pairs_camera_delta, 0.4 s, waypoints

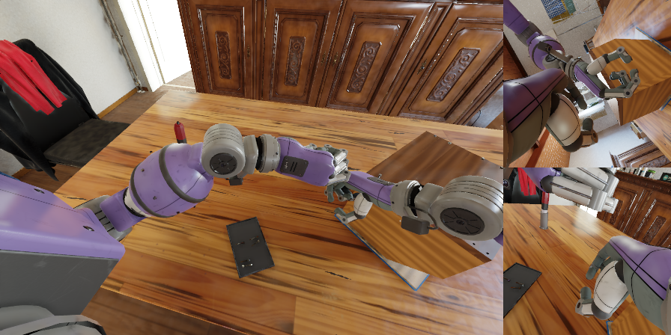R 184 89 460, -37 60 71, -31 -80 52, 8, tips 17 28 106, 18 58 107, 6 44 72, -10 40 64. L 162 -24 401, 71 -33 62, -68 -53 50, 8, tips 17 -30 106, 18 -64 107, 6 -43 75, -10 -40 66. Base. Head 29 47. Camera 556, 0 -68 -73

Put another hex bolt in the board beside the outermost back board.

R: position x=-71 y=+86 z=+29 rotation rx=-3.7 ry=+13.6 rz=+1.5 grip=+1 thumb thumb_x=+0 thumb_y=+0 thumb_z=+0 index index_x=+0 index_y=+0 index_z=+0 middle middle_x=+0 middle_y=+0 middle_z=+0 ring ring_x=+0 ring_y=+0 ring_z=+0 | L: position x=+0 y=+0 z=+0 grip=-1 thumb thumb_x=+0 thumb_y=+0 thumb_z=+0 index index_x=-1 index_y=+1 index_z=+0 middle middle_x=+0 middle_y=+0 middle_z=+0 ring ring_x=+0 ring_y=+0 ring_z=+0 | base forward=+0 left=+0 turn_left=+0.0
